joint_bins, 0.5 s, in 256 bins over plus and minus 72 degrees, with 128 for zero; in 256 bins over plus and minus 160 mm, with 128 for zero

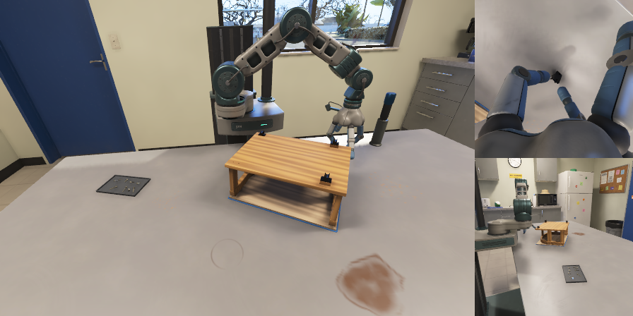R joints 18 -97 46 85 0 48 8, 301 395 34, 0 0 -100, 32 95 0, 28, tips 0 -23 157, 124 0 138, 0 23 158, -124 0 138. Torso joints 553. Base. Camera 1024 -125 448, -86 10 -51, 14 99 -4

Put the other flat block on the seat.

127 128 131 128 128 125 128 43 128 128 128 128 128 128 128 128 128 128 128 128 128 128 128 128
